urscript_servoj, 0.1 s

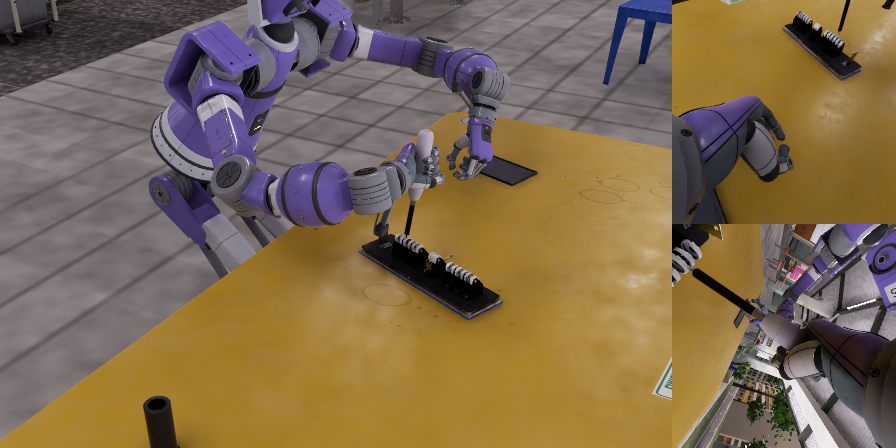R joints 91 42 -33 64 -43 81 26, 637 -176 212, 66 73 -15, -73 68 10, 0, tips 35 64 102, 20 40 65, 6 39 65, -10 38 58. L joints 98 49 -65 95 97 -73 17, 498 123 47, -54 -24 -81, -76 57 33, 2, tips 17 -35 106, 18 -59 108, 7 -44 74, -10 -40 66. Torso joints 297. Base. Camera 1275 -1522 905, -49 73 -48, 84 54 -3
servoj([1.5823, 0.7283, -0.5761, 1.1214, -0.7588, 1.4215, 0.4505]) # right
rq_move(255) # right
set_thumb([0.035, 0.064, 0.102]) # right
set_index([0.020, 0.040, 0.065]) # right
set_middle([0.006, 0.039, 0.065]) # right
set_ring([-0.010, 0.038, 0.058]) # right
servoj([1.7051, 0.8528, -1.1315, 1.6543, 1.6886, -1.2767, 0.2983]) # left
rq_move(250) # left
set_thumb([0.017, -0.035, 0.106]) # left
set_index([0.018, -0.059, 0.108]) # left
set_middle([0.007, -0.044, 0.074]) # left
set_ring([-0.010, -0.040, 0.066]) # left
set_torso([0.297])
set_base([0.000, 0.000, 0.0000])

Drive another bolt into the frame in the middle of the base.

servoj([1.5663, 0.7260, -0.5221, 1.0466, -0.7283, 1.5268, 0.2572]) # right
set_thumb([0.034, 0.065, 0.101]) # right
set_index([0.020, 0.047, 0.058]) # right
set_middle([0.006, 0.047, 0.059]) # right
set_ring([-0.011, 0.044, 0.053]) # right
servoj([1.7427, 0.8629, -1.1664, 1.5808, 1.7342, -1.3219, 0.5370]) # left
rq_move(251) # left
set_index([0.017, -0.059, 0.107]) # left
set_torso([0.296])
set_base([0.000, 0.000, 0.0001])
